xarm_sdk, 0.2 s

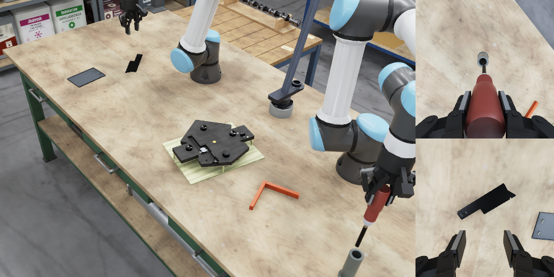R 261 -720 191, 0 0 -100, 98 21 0, 50. L 463 641 335, 4 2 -100, 71 -71 1, 36. Camera 1241 849 1063, -53 -55 -64, -74 67 4
right.set_servo_cartesian([261.4, -719.6, 190.8, -180.0, 0.2, 102.1])
right.set_gripper_position(498)
left.set_servo_cartesian([463.3, 640.9, 335.1, 179.3, -2.3, 45.2])
left.set_gripper_position(357)

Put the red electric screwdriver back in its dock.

left.set_servo_cartesian([465.3, 648.4, 327.1, 179.3, -2.3, 46.2])
left.set_gripper_position(265)
